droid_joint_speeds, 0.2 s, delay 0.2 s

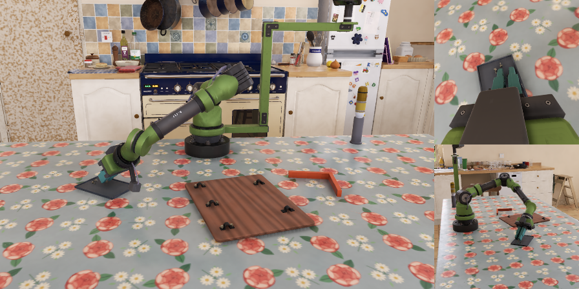R joints -16 71 -63 99 -151 -60 -67, 278 -315 25, -54 -55 -64, -71 70 1, 12. Camera 1259 -83 433, -95 9 -31, 9 100 1

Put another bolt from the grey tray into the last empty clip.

[-0.02, 0.04, 0.01, 0.01, -0.01, 0.04, 0.01, 0.87]
